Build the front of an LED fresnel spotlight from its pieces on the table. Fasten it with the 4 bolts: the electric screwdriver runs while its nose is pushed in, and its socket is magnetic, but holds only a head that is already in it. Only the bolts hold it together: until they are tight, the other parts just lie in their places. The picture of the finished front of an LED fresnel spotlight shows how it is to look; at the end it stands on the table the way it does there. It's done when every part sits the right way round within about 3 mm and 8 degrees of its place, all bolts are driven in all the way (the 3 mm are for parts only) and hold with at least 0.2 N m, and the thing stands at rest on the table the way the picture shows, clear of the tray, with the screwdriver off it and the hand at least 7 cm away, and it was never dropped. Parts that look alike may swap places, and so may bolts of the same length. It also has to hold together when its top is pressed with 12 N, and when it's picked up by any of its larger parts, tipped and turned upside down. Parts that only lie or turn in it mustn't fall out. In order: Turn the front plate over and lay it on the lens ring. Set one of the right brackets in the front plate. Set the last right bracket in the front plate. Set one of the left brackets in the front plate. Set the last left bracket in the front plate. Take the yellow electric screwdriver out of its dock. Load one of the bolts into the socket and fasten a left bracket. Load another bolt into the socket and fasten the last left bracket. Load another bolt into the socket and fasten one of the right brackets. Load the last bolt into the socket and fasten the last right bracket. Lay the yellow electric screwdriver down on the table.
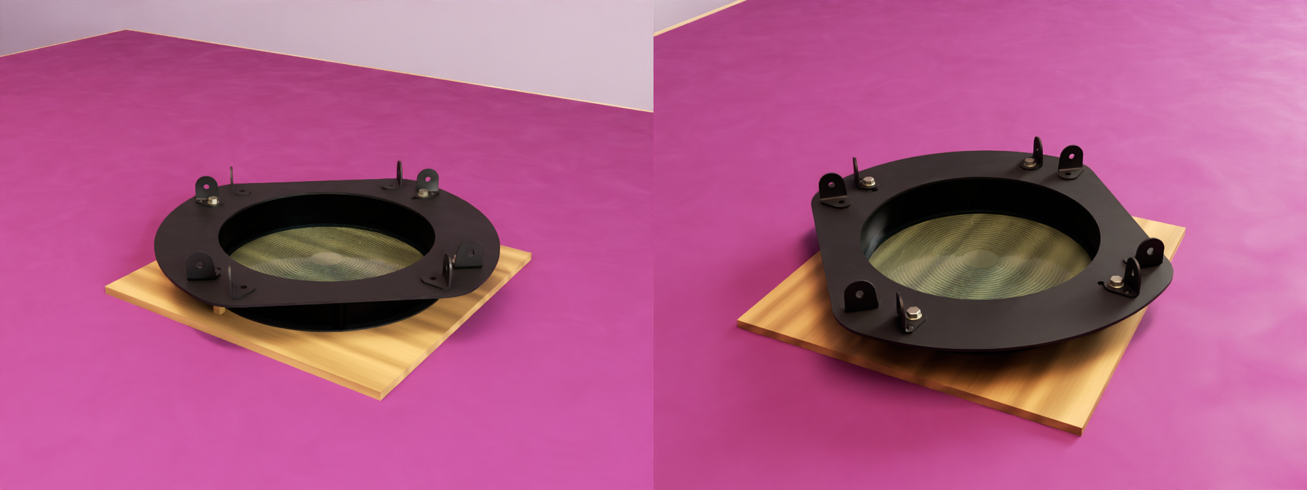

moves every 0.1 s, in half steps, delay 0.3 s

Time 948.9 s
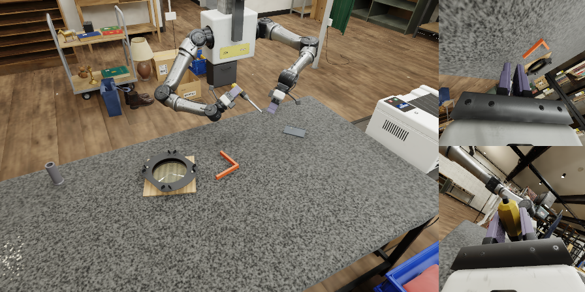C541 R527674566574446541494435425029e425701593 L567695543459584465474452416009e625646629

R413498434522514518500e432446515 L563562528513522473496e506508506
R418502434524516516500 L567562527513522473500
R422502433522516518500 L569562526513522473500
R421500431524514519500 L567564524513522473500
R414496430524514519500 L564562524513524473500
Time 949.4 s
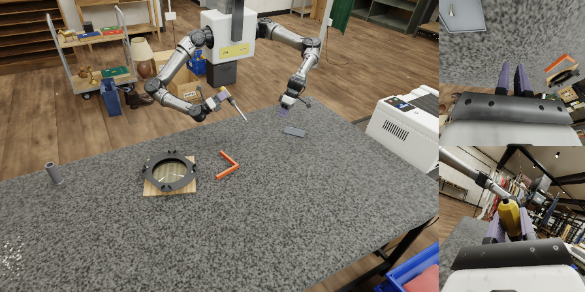C541 R510673552584452525494446416029e412692596 L584707550472594481451469419012e629648632

R414496430522516518500e457438507 L562556524513522473500e496508498
R418496431522516518500 L559550524512520475500
R418494431522516518500 L545536518509516480500
R415496431522514518500 L529526511506510489500
R413498431522514518500 L513512505503504494500
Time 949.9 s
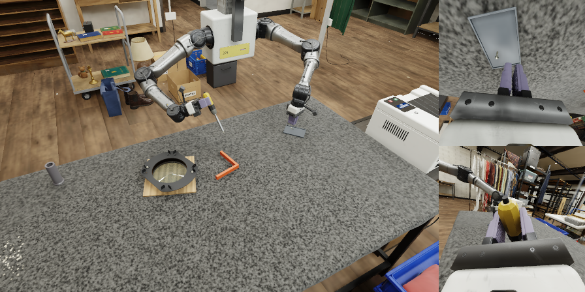C541 R489674535593464504490463408029e400678599 L601723557492600496431492428007e629652632

R413498431524516519500
R414498433524516519500
R414498433524516519500
R417500433522516518500
R418498434522516518500
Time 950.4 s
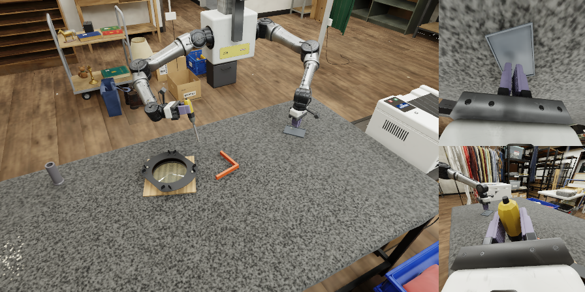C541 R466673517597481486482481403029e394667600 L607727559500600500426500433007e629653632

R425502439521514516500
R435508449518512516500
R458520465512508510500
R481530480506504506500
R496536493
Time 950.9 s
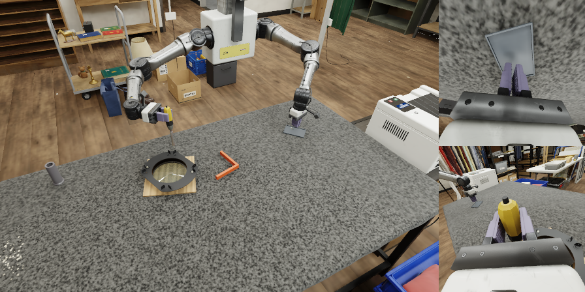C541 R445674501596501471472496404029e396663596 L606727559500600500426500433007e629653632

R500536497
R501522499
hold
hold
hold
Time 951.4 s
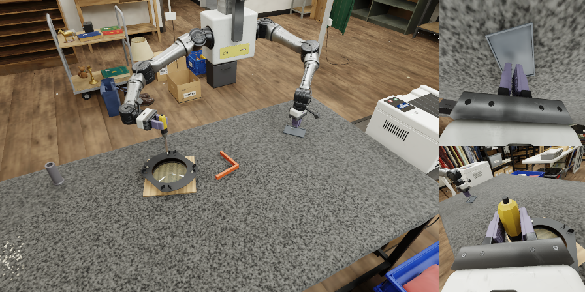C541 R441682497595506469469499405029e400666593 L607727559500600500426500433007e629653632

hold
hold
hold
hold
hold
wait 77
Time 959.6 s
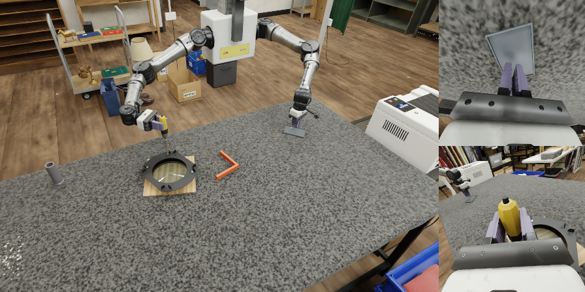C541 R441682497595506469469499405029e400666593 L607727559500600500426500433007e629653632

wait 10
R500500500
R500502503
R500502503
R501502504
R501502504
hold
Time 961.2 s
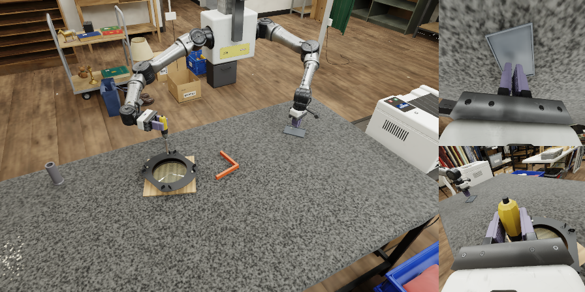C541 R441682497595506469469499405029e400666593 L607727559500600500426500433007e629653632

R500500500
hold
hold
hold
hold
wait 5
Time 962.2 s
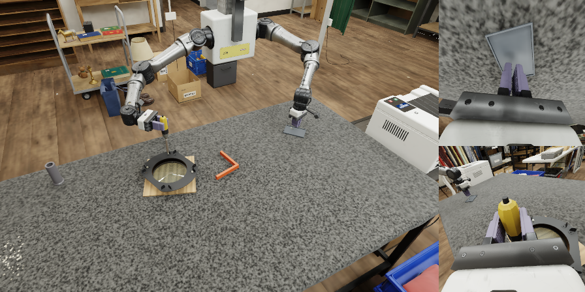C541 R442683498595506469469499405029e399666594 L607727559500600500426500433007e629653632

hold
hold
hold
hold
hold
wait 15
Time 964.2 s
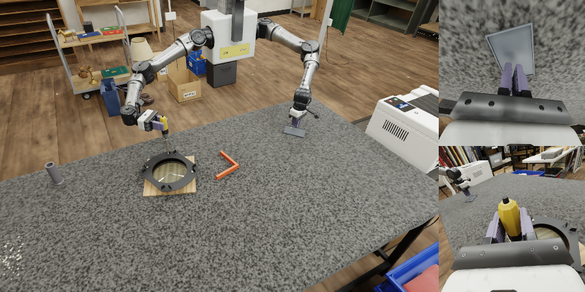C541 R442683498595506469469499405029e399666594 L607727559500600500426500433007e629653632

hold
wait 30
R499500499
R499502499
R500504500
R500504500
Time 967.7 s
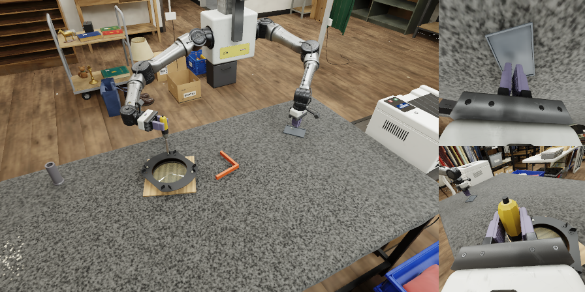C541 R442683498595506469469499405029e399666594 L607727559500600500426500433007e629653632

R500504500e500494500
R500504500
hold
hold
hold
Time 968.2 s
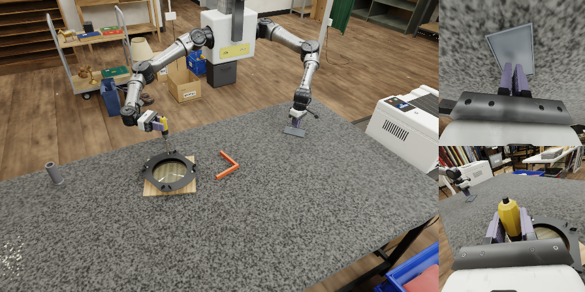C541 R442684498595505469469499405029e400666594 L606727559500600500426500433007e629653632

hold
hold
hold
hold
R500502500
R500496500
R500494500
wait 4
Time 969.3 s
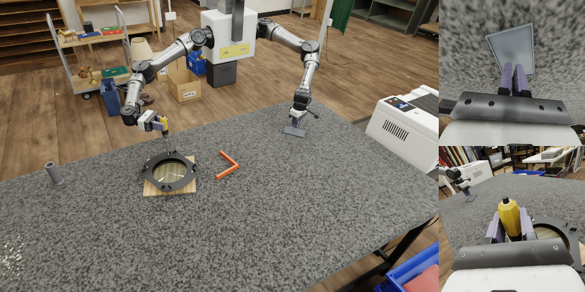C541 R442683498595506469469499405029e399666594 L607727559500600500426500433007e629653632

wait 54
R500500500
hold
hold
hold
hold
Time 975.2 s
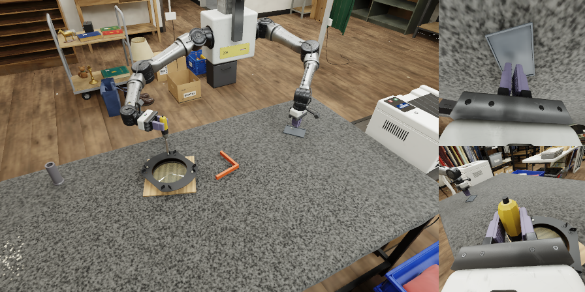C541 R442683498595506469469499405029e399666594 L607727559500600500426500433007e629653632

hold
hold
hold
hold
hold
hold
hold
R501498501
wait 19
R499500499
hold
R501502499
R501502499
R500504500
R500504500
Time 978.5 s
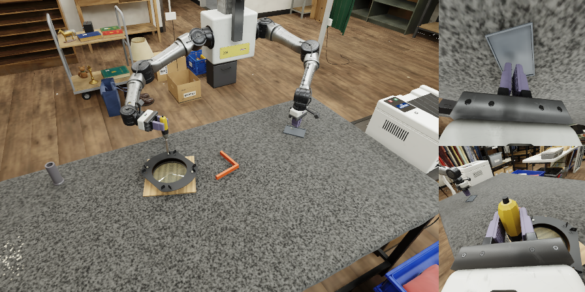C541 R442683498595506469469499405029e399666594 L607727559500600500426500433007e629653632

hold
R499500499
hold
hold
hold
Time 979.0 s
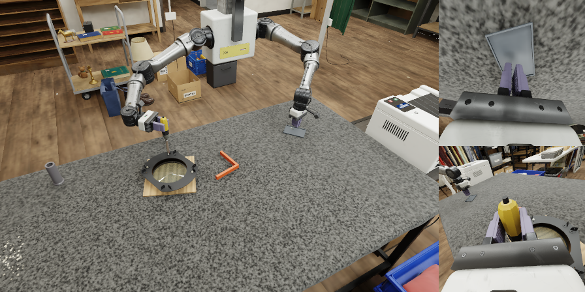C541 R442684498595506469469499405029e399666594 L607727559500600500426500433007e629653632

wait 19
L500506500
R500502500 L500522500
R500504500 L500534500
R499506499 L499536499
R499506499 L500528497
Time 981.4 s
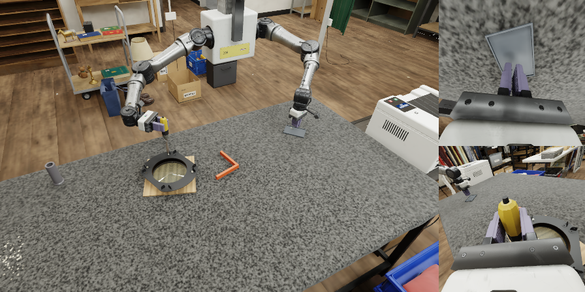C541 R442685498595506469469499405029e400666594 L607728559500600500426500433007e629653632

R500506500 L502520496
R500508500 L501516499
R503510500 L500510500
R503510500 L501506501
hold
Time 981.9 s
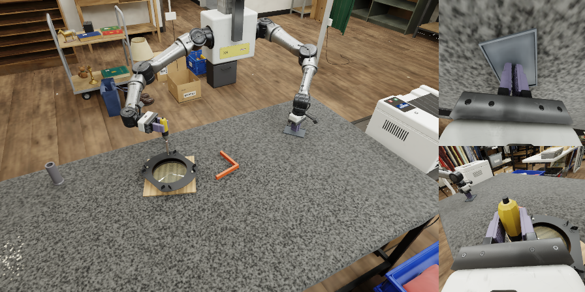C541 R442686498595505469469499405029e400667593 L607735558500600500426500433007e627658631

hold
L501502501500500500494
hold
hold
R501508501
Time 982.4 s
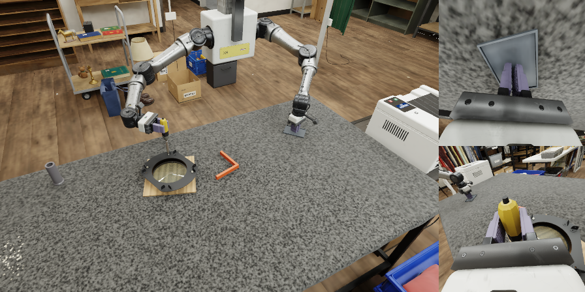C541 R442686498595505469469500405029e400667593 L607736559500600500426500433007e626659631

hold
hold
hold
hold
R501508501
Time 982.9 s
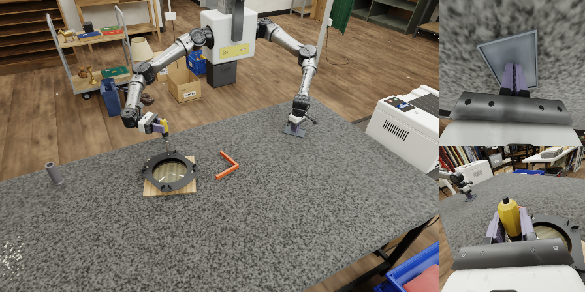C541 R442686498595505469469500405029e400667593 L607736558500600500426500433003e626659631

hold
hold
L501496501
R501508501 L501488501
L500474500
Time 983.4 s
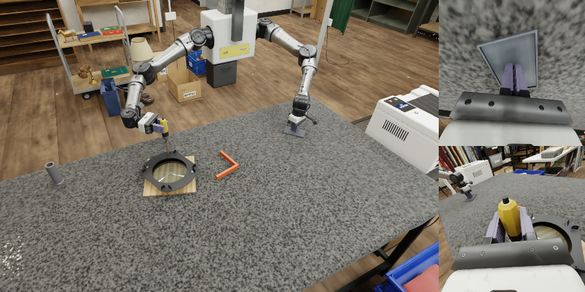C541 R442687498595505469469500405029e400667593 L607736559500600500426500433003e626659631

L500460500e508470500
L500450500
R501506499 L500444500
L500452500
R501508499 L500468500
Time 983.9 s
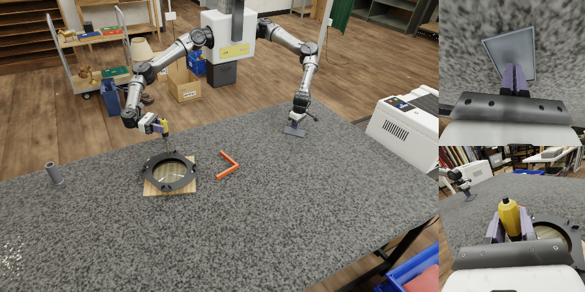C541 R442687498595505469469500405029e400668593 L607730559500600500426500433003e628656632

L500486500
R501508501 L500494500
R501508501
hold
hold
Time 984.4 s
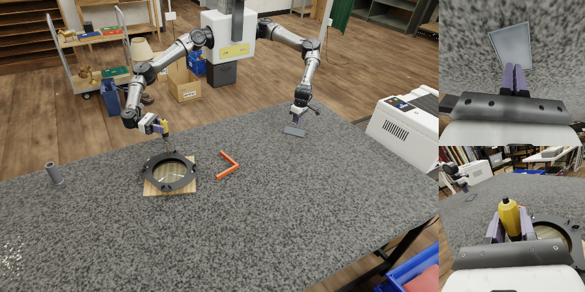C541 R442687498595505469469500405029e401668593 L607721559500600500426500433003e630650632

R501508499
hold
R501510501
hold
hold
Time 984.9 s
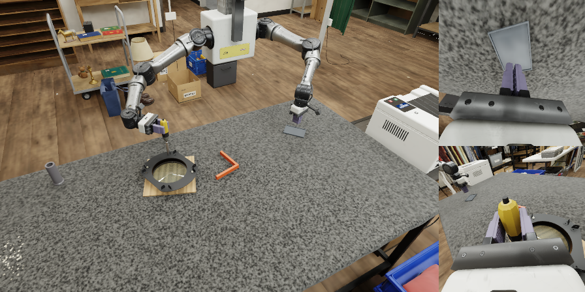C541 R442687498595506469469500405029e401668593 L607721559500600500426500433003e630650633

hold
hold
hold
hold
hold
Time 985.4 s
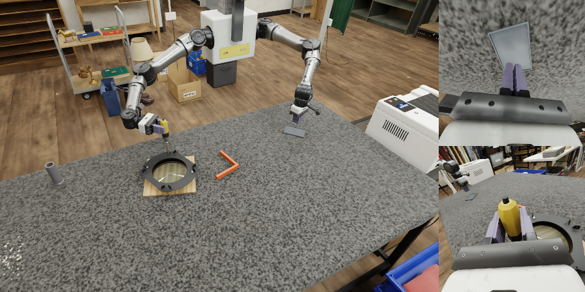C541 R442688498595506470470500405029e401668593 L607721558500600500426500433003e630650633

hold
hold
hold
hold
hold
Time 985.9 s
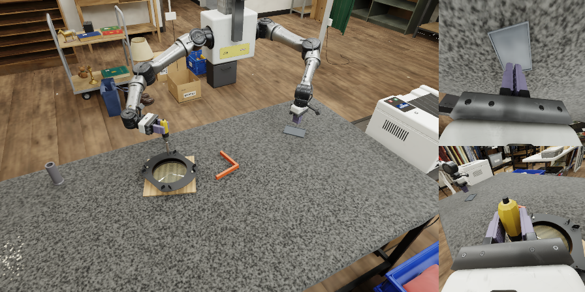C541 R442688498595505469469500405029e401668593 L607721558500600500426500433003e630650633

R503502500
R503494500
R503488500
R500486500
R499472499
R497462497
R496456496
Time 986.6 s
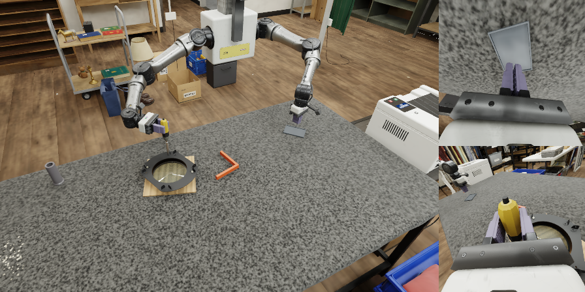C541 R442687498595506469469499405029e400667593 L607721559500600500426500433003e630650633

R496448496 L500500500
R496454496
R497466497
R499482499
hold
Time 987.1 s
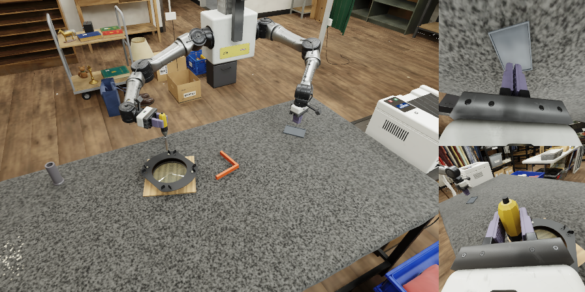C541 R441677497595506469469499405029e399664594 L607721559500600500426500433003e630650633

hold
hold
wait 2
L500500500
hold
hold
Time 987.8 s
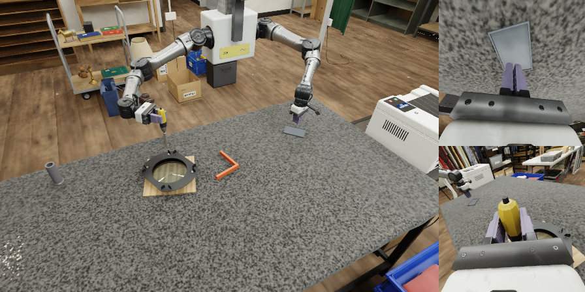C541 R441673497595506469469499405029e398662594 L607721559500600500426500433003e630650633

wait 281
R504498504 L499498499
R517496512497496497500 L493496498501498504500
R538492525494492497500 L485490495503494511500
R561488541490486496500 L476486492504488518500
R581486553487484493500 L471480489504484524500
R589484559485480490500 L465478489504484527500
R590486563485480490500e494496508 L462478489505482528500e493504496
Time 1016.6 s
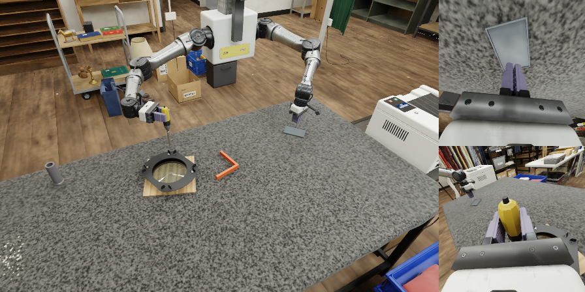C541 R446672501596504472472497404029e397662595 L605720558495600501428497431003e630650632

R592486565485480490500 L462476489505482528500
R590488563486480491500 L461472488505482528500
R593488563486478491500 L462474489505482528500
R593484560485478490500 L462474489505482528500
R592484559485480490500 L462474486505482528500
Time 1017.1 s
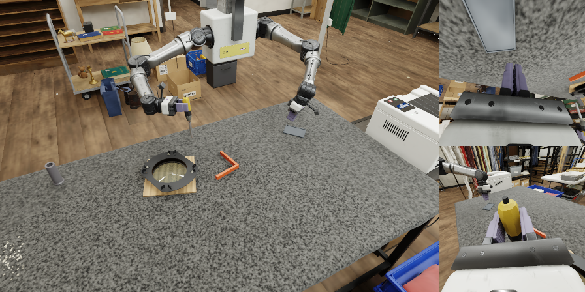C541 R469668517599493489488486402029e394661598 L596714555471596502442484420003e628652631

R590486557485480490500e522524482 L461472485505482528500
R589486559486480491500 L461470488505482528500
R588484560485480493500 L462472489505484528500
R589486565483480491500 L465472489504484527500
R590486563485480490500 L472478491502486523500
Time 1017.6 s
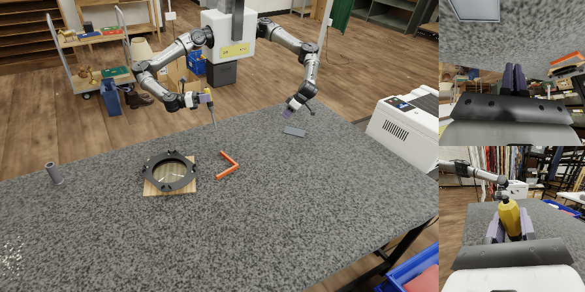C541 R493665532598485509504473404029e398667596 L586707552447585500461476411003e627655631

R590486563486480491500 L480486494502490517500
R592484562486480491500e553532466 L489492497501494510500
R592486559485480490500 L494496497e499496499
R592488559485480490500
R590488557486480491500
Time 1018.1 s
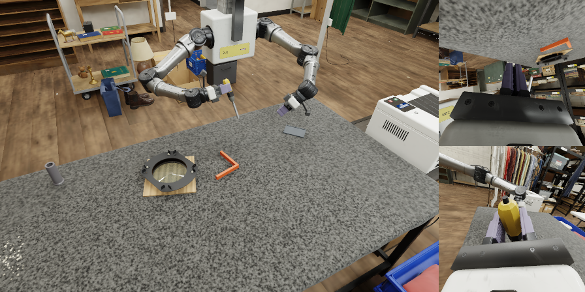C541 R516661549594480528518460410029e408676589 L579702550432573495477472407003e627659631

R586490559486482491500
R583484559486482491500
R574488551487484493500
R553492535492488494500
R531496521496494496500
